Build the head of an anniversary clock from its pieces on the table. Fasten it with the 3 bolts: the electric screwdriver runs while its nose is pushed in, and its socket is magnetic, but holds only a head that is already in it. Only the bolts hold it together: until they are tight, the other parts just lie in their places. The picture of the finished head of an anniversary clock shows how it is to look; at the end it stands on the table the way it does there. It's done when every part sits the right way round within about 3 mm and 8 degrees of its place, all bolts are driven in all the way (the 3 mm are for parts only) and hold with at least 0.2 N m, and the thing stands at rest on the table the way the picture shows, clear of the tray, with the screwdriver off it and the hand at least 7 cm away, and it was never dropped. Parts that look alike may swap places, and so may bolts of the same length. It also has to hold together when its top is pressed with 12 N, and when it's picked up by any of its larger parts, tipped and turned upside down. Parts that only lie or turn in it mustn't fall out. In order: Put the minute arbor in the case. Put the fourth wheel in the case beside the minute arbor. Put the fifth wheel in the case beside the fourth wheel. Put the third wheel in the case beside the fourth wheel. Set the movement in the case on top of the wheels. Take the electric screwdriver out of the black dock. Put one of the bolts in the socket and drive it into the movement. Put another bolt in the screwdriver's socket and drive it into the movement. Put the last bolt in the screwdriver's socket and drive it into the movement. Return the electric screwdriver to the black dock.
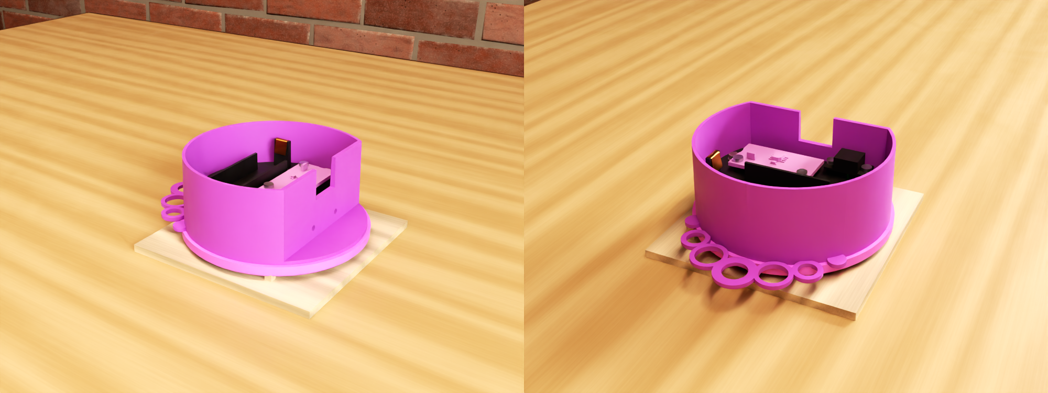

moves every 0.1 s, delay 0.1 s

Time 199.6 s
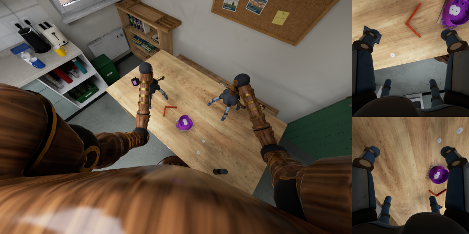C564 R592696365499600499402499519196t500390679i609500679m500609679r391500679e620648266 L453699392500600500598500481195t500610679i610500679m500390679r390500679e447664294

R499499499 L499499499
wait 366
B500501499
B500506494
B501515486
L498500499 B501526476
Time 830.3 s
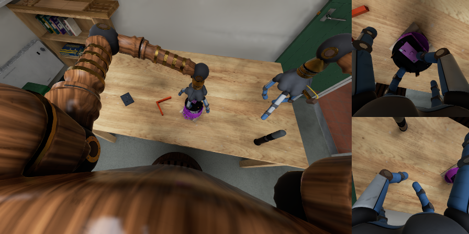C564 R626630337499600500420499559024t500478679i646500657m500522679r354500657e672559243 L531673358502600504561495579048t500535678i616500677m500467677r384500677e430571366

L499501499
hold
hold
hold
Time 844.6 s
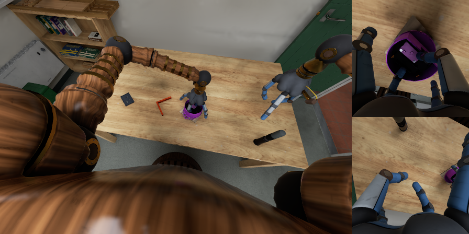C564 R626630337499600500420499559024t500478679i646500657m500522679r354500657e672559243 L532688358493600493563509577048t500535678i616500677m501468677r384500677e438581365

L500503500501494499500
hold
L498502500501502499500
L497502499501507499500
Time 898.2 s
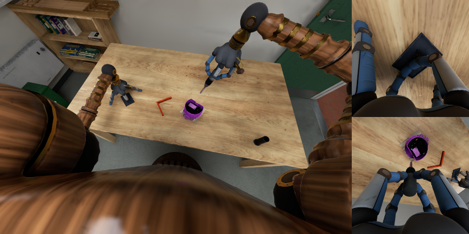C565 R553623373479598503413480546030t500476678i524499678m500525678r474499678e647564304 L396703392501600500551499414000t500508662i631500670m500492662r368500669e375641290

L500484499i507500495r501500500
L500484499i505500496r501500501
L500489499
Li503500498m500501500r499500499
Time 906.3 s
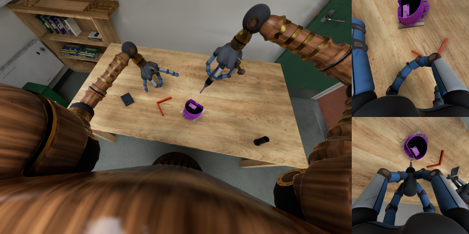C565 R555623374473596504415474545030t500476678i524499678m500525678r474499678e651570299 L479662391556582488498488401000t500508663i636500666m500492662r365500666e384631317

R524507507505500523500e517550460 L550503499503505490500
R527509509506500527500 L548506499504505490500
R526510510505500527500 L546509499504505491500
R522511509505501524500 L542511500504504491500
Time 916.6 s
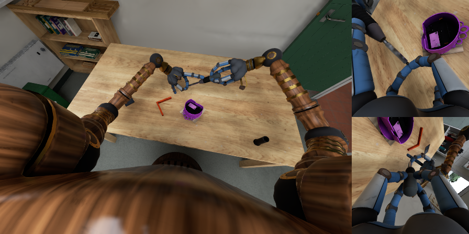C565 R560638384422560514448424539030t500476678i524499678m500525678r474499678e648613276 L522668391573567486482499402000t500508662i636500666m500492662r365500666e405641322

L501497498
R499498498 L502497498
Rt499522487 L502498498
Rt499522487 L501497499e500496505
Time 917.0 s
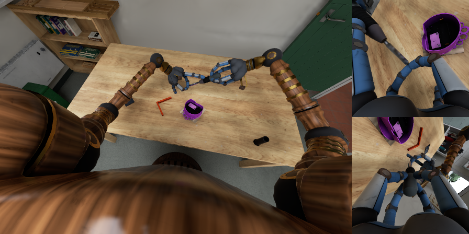C565 R560638384422560514448424539030t500476678i524499678m500526678r474499678e648613276 L523668391573567486482499402000t500508662i636500666m500492662r365500666e405640322

R499499499505496500500t499522487 L501498499
R499499499514490499500t499522487
R499499499519486497500t499522487e496505502 L500499498
R499499499520485497500t499522487
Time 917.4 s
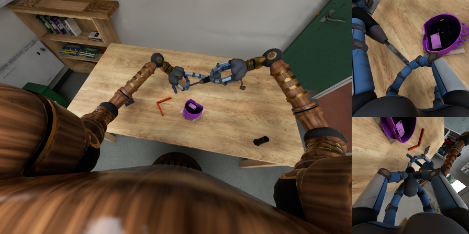C565 R560638384421560514444421524030t500476678i524500678m500526678r474499678e647615276 L523667391573567486482499402000t500508662i636500666m500492662r365500666e405640323

R498498499520485497500t499522487
R498498498519486497500
R498498499508494499500e499500503
R499499499493506502500
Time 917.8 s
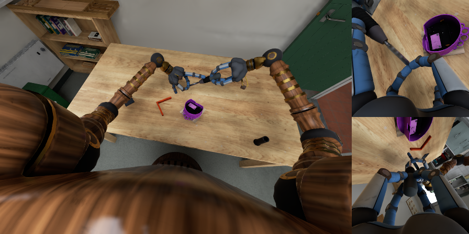C565 R560638384421560515438422490030t500476678i524500678m500526678r474499678e646616276 L523667391573567486482499402000t500508662i636500666m500492662r365500666e405640323

R500498499483513504500
R500497499480515504500
R499497499481515504500
R499498498482514504500e502493502
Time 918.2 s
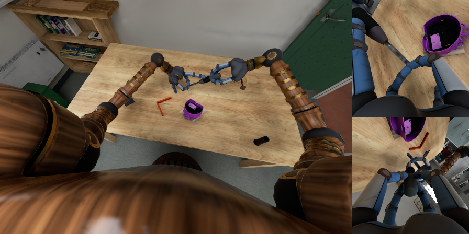C565 R560638384422560514443421520030t500476678i524500678m500526678r474499678e647615276 L523667391573567486482499402000t500508663i636500666m500492663r365500666e405640323

R499498498482514505500
R500498499481515505500
R500498499480515504500
R500498499481515504500m499470481e503492505
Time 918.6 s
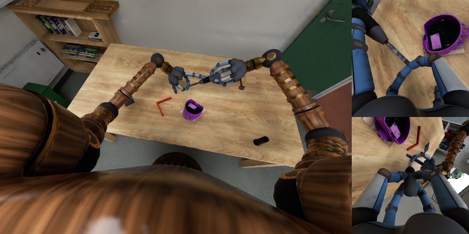C565 R560638384421560515454427550030t500476678i524500678m500526678r474499678e648613276 L523668391573567486482499402000t500508662i636500666m500492663r365500666e405640323

R499498499482514504500
R499498499482514504500
R499497499492506503500
R499498499508494500500
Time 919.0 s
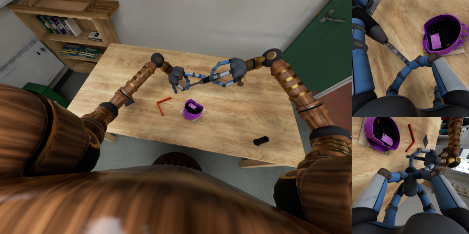C565 R559638384421560514472445579030t500476678i524500678m500526678r474499678e650610276 L523667391573567486482499402000t500508662i636500666m500492663r365500666e405640323

R499498499518487497500t499521488
R499498499521485497500t499521488e496504503 L498500499
R499499499520485497500t499521488 L497501500
R500499499519486497500t499521488 L496502500
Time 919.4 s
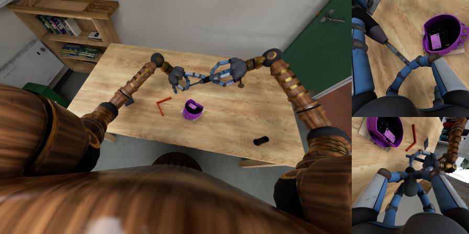C565 R559638384421560514457430556030t500476678i524500678m500526678r474499678e649612276 L523668391573567486482499402000t500508662i636500666m500492663r365500666e405640323

R500498499514490498500t499521488 L495503499
Rt499521488 L495503499
Rt499521488 L494504500
Rt499521488 L492505501
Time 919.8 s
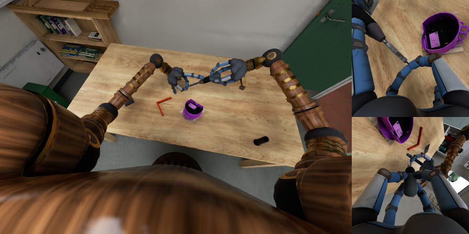C565 R560638384421560514449423539030t500476678i524500678m500526678r474499678e648614276 L521669391573567486482499402000t500508662i636500666m500492663r365500666e404641321

Rt499521488 L492505500
Rt499521488 L494504500
Rt499521488 L496503500
Rt499521488
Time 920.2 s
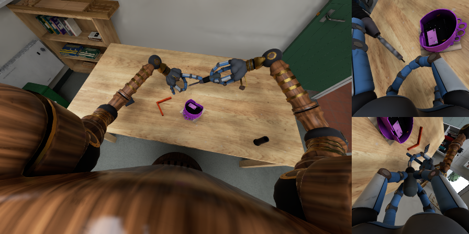C565 R560638384421560515449423539030t500476678i524500678m500526678r474499678e648614276 L519672392573567486482499402000t500508662i636500666m500492662r365500666e404642320

Rt499521488 L499499499
Rt499521488
Rt499521488
Rt499521488
Rt499521488
Rt499521488
Rt499521488
Rt499521488
Rt499521488
Rt499521488
Rt499521488
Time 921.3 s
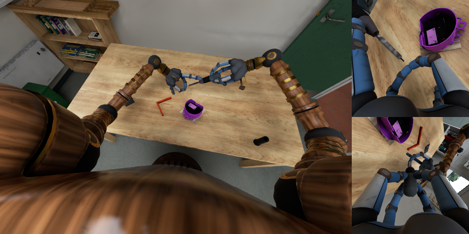C565 R560638384421560515449423539030t500476678i524500678m500526678r474499678e648614276 L518672392573567486482499402000t500508662i636500666m500492662r365500666e404641320

Rt499521488
Rt499521488
Rt499521488
Rt499521488
Rt499521488
Rt499521488
Rt499521488
Rt499521488
Rt499521488
Rt499521488 Li500500499m500500499r499500499
Rt499521488i471500483 Lt500504500i504500497m500497500r495500497
Rt499521488 Lt500508501i509500493m500492501r491500493
Rt499521488 Lt500509501i510500493m500491501r491500493
Rt499521488
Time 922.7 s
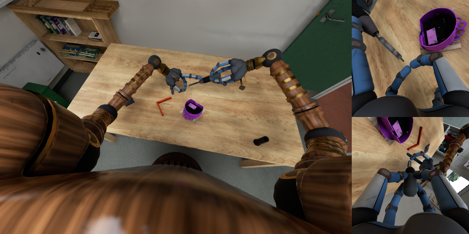C565 R560638384421560515449423539030t500476678i524500678m500526678r474499678e648614276 L518672392573567486482499402006t500514663i642500661m500488662r358500661e404641320

Rt499521488 Lr495500496
Rt499521488
Rt499521488 Lr499500499
Rt499521488
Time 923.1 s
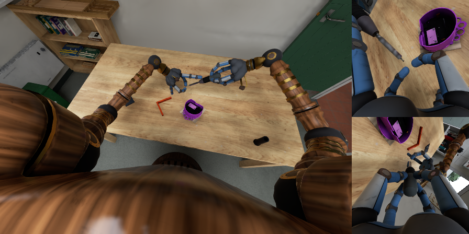C565 R560638384421560515449423539030t500476678i524500678m500526678r474499678e648614276 L518672392573567486482499402015t500518663i645500658m500483663r354500657e404641320

Rt499521488
Rt499521488
Rt499521488
Rt499521488
Rt499521488
Rt499521488r530499482
Rt499521488
Rt499521488
Rt499521488
Rt499521488
Rt499521488
Rt499521488r530498482
Rt499521488
Rt499521488
Rt499521488
Rt499521488
Rt499521488
Rt499521488
Rt499521488
Rt499521488
Rt499521488
Rt499521488
Rt499521488
Rt499521488
Rt499521488
Rt499521488
Rt499521488
Rt499521488
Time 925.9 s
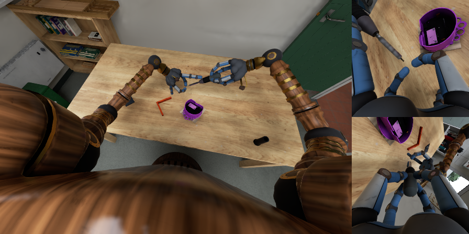C565 R560638384421560515449423539030t500476678i524500678m500526678r474499678e648614276 L518672392573567486482499402015t500518663i645500658m500483663r354500657e404641320

Rt499521488
Rt499521488
Rt499521488
Rt499521488
Rt499521488
Rt499521488
Rt499521488
Rt499521488
Rt499521488
Rt499521488
Rt499521488
Rt499521488
Rt499521488
Rt499521488
Rt499521488
Rt499521488
Rt499521488
Rt499521488
Rt499521488
Rt499521488
Rt499521488
Rt499521488
Rt499521488
Rt499521488
Rt499521488
Rt499521488
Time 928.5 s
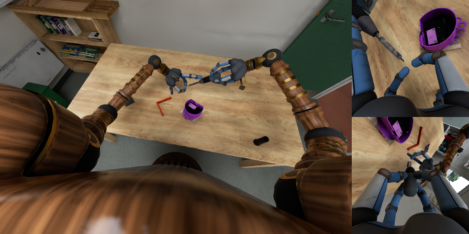C565 R560638384421560515449423539030t500476678i524500678m500526678r474499678e648614276 L518672392573567486482499402015t500518663i645500658m500483663r354500657e404641320

Rt499521488
Rt499521488
Rt499521488
Rt499521488
Rt499521488
Rt499521488
Rt499521488
Rt499521488
Rt499521488
Rt499521488
Rt499521488
Rt499521488
Rt499521488
Rt499521488
Rt499521488
Rt499521488
Rt499521488
Rt499521488
Rt499521488
Rt499521488
Rt499521488
Rt499520488
Rt499520488
Rt499521488
Rt499521488
Rt499521488
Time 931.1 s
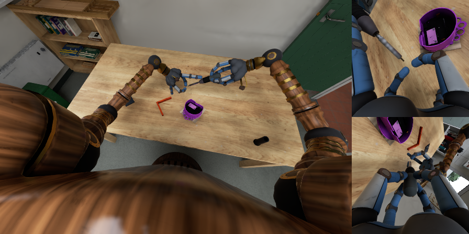C565 R560638384421560515449423539030t500476678i524499678m500525678r474499678e648614276 L518672392573567486482499402015t500518663i645500658m500483663r354500657e404641320

Rt499521488
Rt499521488
Rt499521488
Rt499521488
Rt499521488
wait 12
Rm499470480
hold
hold
Ri471501482m499470481
hold
Rt499521489
Rt499521489
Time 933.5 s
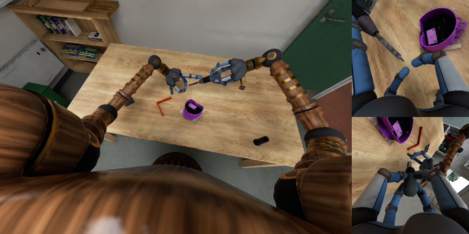C565 R560638384421560515449423539030t500475678i524499678m500525678r474499678e648614276 L518672392573567486482499402015t500518663i645500658m500483663r354500657e404641320

Rt499521488
Rt499521488
Rt499521488
Rt499521488
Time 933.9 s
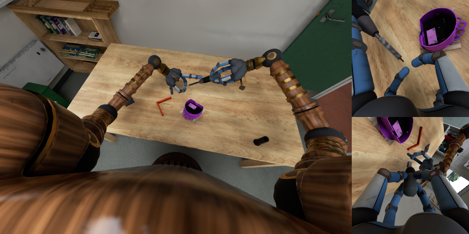C565 R560638384421560515449423539030t500475678i524499678m500525678r474499678e648614276 L518672392573567486482499402015t500518663i645500658m500483663r354500657e404641320

Rt499521488
Rt499521488r530499482
Rt499521488
Rt499521488
Rt499521488
Rt499521488
Rt499521488
Rt499521488i471500482
Rt499521488
Rt499521488
Rt499521488
Rt499521488
Rt499521488
Rt499521488
Rt499521488
Rt499521488
Rt499521488
Rt499521488
Rt499521488
Rt499521488
Rt499521488
Rt499521488
Rt499521488
Rt499521488i471501482
Rt499521488
Rt499521488 L498500499
Rt499521488 L496502499
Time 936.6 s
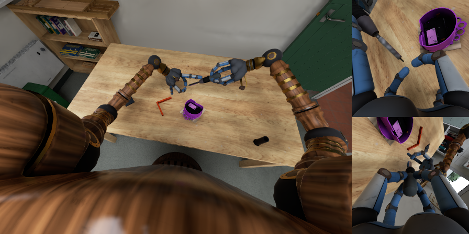C565 R560638384421560515449423539030t500475678i524499678m500525678r474499678e648614276 L518672392573567486482499402015t500518663i645500658m500483663r354500657e403642320

Rt499521488 L493504500
Rt499521488 L489505501
Rt499521488m499471482 L486504499500500502500
Rt499521488 L484503496501500505500
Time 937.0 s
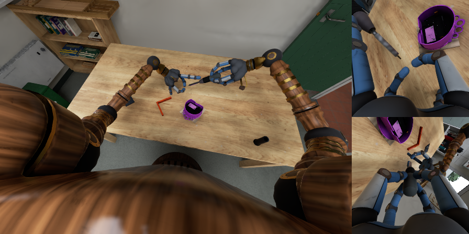C565 R560638384421560515449423539030t500475678i524499678m500525678r474499678e648614276 L515674392573567486482499402015t500518663i645500658m500483663r354500657e402642318

Rt499521488 L484500490502500510500e488491504
R499498498500500500500t499521488 L485497484503500516500
R499494497499501498500t499521488 L486495477504501522500
R498489495496502495500t499521488 L487495471505501526500
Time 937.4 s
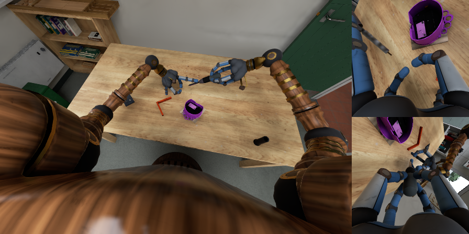C565 R560638384422560514449424540031t500475678i524499678m500525678r474499678e649613276 L508674387560580489482500402015t500518663i645500658m500483663r354500657e396638320

R495483488493505489500t499521488 L488497468505501528500
R490479481489508482500t499521488e516450519 L489500468505500529500e505473532
R486480473487510477500t499521488 L490505471504500527500
R482486466487511475500t499521488 L491511477503501523500
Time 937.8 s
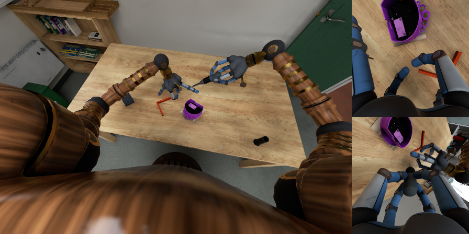C565 R557632378437577512439442554030t500475678i524499678m500525678r474499678e654593283 L501674375523597497482501402015t500518663i645500658m500483663r354500657e396628331

R479492462487512474500t499521488 L493516483502501516500
R478496461488513474500t499521488e486441542 L495517488501500511500
R479501464490513475500t499521488 L497515492501500506500
R482506469492513476500t499521488 L499512496
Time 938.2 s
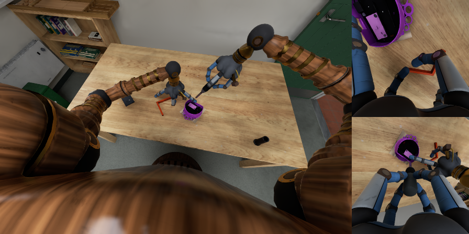C565 R550631362473596505436479574030t500475678i524499678m500525678r474499678e650569299 L498682369501600500482500402015t500518663i645500658m500483663r354500657e401627334

R487509477494510481500t499521488 L499508498
R492508486496507487500t499521488r530498482
R496505492498504493500t499521488
Rt499521488
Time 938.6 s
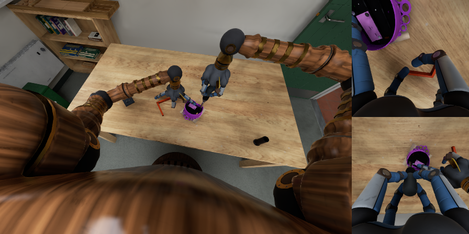C565 R547635353499600499444500583030t500475678i524499678m500525678r474499678e641562310 L498685368500600500482500402015t500518663i645500658m500483663r354500657e401628333

Rt499521488
Rt499521488
Rt499521488
Rt499521488
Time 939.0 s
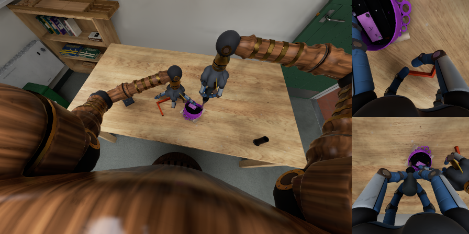C565 R546636353500600499444501583030t500475678i524499678m500525678r474499678e641562311 L498685368500600500482500402015t500518663i645500658m500483663r354500657e401628333

Rt499521488
Rt499521488
Rt499521488
Rt499521488
Rt499521488
Rt499521488
Rt499521488
Rt499521488
Rt499521488
Rt499521488
Rt499521488
Rt499521488
Rt499521488
Rt499521488
Rt499521488
Rt499522488
Rt499522488
Rt499521488
Rt499521487
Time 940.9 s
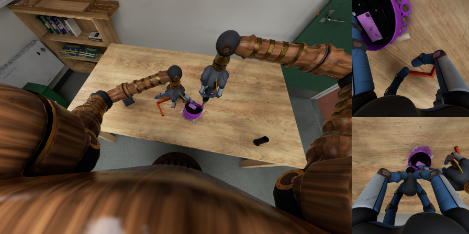C565 R546636353500600499444501583030t500475678i524499678m500525678r474499678e641562311 L498685368500600500482500402015t500518663i645500658m500483663r354500657e401628333

Rt499521487
Rt499521488
Rt499521488
Rt499521488
Rt499521488
Rt499521488
Rt499521488
Rt499521488
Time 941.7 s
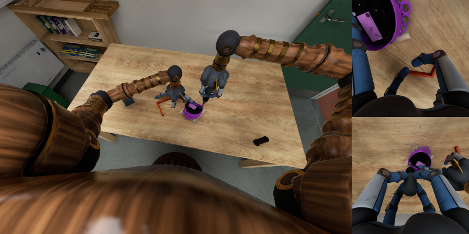C565 R546636353500600499444501583030t500476678i524499678m500525678r474499678e641562311 L498685368500600500482500402015t500518663i645500658m500483663r354500657e401628333

Rt499521488
Rt499521488
Rt499521488
Rt499521488
Rt499521488
Rt499521488
Rt499521488
Rt499521488
Rt499521488
Rt499521488
Rt499521488
Rt499521488i470502482
Rt499521488r530497482
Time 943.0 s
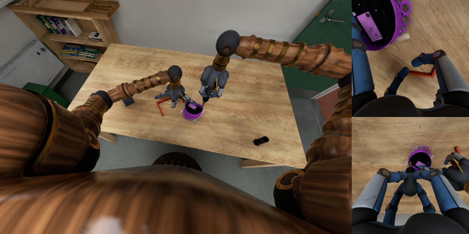C565 R546636353500600499444501583030t500476678i524499678m500525678r474499678e641562311 L498685368500600500482500402015t500518663i645500658m500483663r354500657e401628333

Rt499521488
Rt499521488
Rt499521488r530498482
Rt499521488
Rt499521488i470501482
Rt499521488
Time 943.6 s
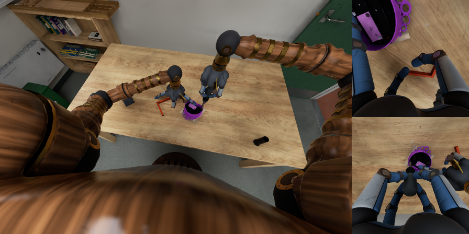C565 R546636353500600499444501583030t500476678i524500678m500525678r474499678e641562311 L498685368500600500482500402015t500518663i645500658m500483663r354500657e401628333

Rt499521488
Rt499521488
Rt499521488
Rt499521488
Rt499521488
Rt499521488
Rt499521488
Rt499521488
Rt499521488
Rt499521488
Rt499521488m500471483e498497502 L500500499
R499500499500500499500t499521488 L500504499e501500503
R498503499t499521488 L499507500
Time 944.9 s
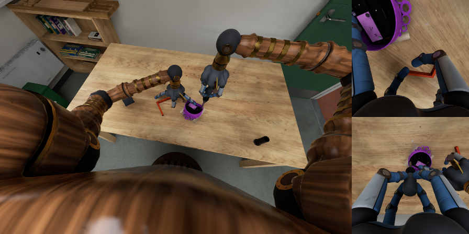C565 R546635353500600499444501583030t500476678i524499678m500525678r474499678e641559311 L498684368500600500482500402015t500518663i645500658m500483663r354500657e401627334

R498506500t499521488 L498509501
R498510499t499521488 L499512499
R499510499t499521488 L499510499
R500511498t499521488 L499507500
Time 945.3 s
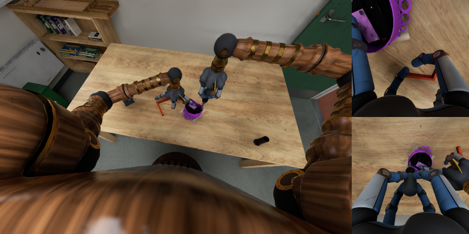C565 R546640353500600499444501583030t500476678i524499678m500525678r474499678e640563312 L498690369500600500482500402015t500518663i645500658m500483663r354500657e401629332

R500510498t499521488 L499503500500500501500
R500509499t499521488
R500506499t499521488 L500499499500500500500
R500503499t499521488
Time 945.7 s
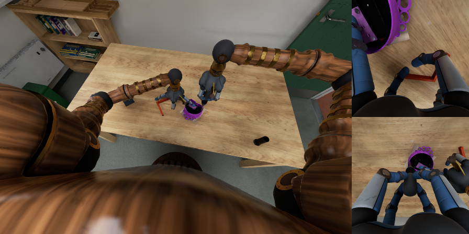C565 R546645353500600499444501583030t500476678i524499678m500525678r474499678e640566311 L497691369500600499482499402015t500518663i645500658m500483663r354500657e401629332

Rt499521488
R499499499t499521488
Rt499521488
Rt499521488
Rt499521488
Rt499521488
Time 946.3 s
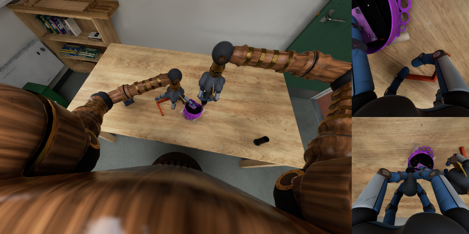C565 R546645353500600499444501583030t500476678i524499678m500525678r474499678e640566311 L498691369500600499482499402015t500518663i645500658m500483663r354500657e401629332

Rt499521488
Rt499521488
Rt499521488
Rt499521488
Rt499521488
Rt499521488
Rt499521488
Rt499521488
Rt499521488
Rt499521488
Rt499521488
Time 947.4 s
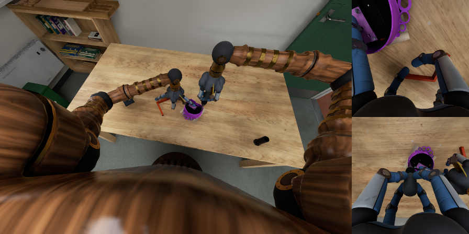C565 R546645353500600499444501583030t500476678i524499678m500525678r474499678e640566311 L498691369500600499482499402015t500518663i645500658m500483663r354500657e401629332

Rt499521488
Rt499521488
Rt499521488
Rt499521488
Rt499521488
Rt499521488
Rt499521488
Rt499521488
Rt499521488
